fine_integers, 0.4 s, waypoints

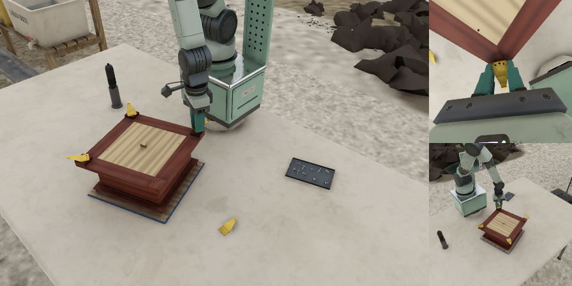R 264 137 935, 0 0 -100, -43 -90 0, 28. Camera 862 762 1583, -56 -52 -64, -68 73 0
26357,13730,93499,-30616,6907,-3,2830

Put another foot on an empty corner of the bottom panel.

26392,13744,93044,-30610,6934,19,0
